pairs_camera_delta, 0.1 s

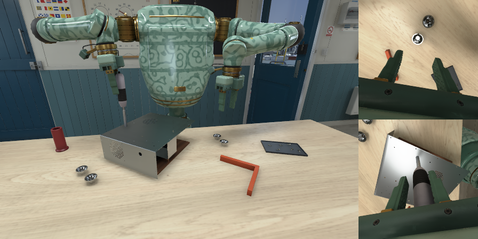R -230 -109 617, 11 92 37, -15 -35 93, 37. L 191 -52 669, -1 92 38, 81 -22 54, 54. Base. Camera 364, -1 -94 -35

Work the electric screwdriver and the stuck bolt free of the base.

R: position x=+1 y=+2 z=-3 rotation rx=-0.1 ry=-8.0 rz=-3.0 grip=-1 | L: position x=+0 y=+0 z=+0 rotation rx=+0.1 ry=+0.0 rz=+0.0 | base forward=+0 left=+0 turn_left=+0.0
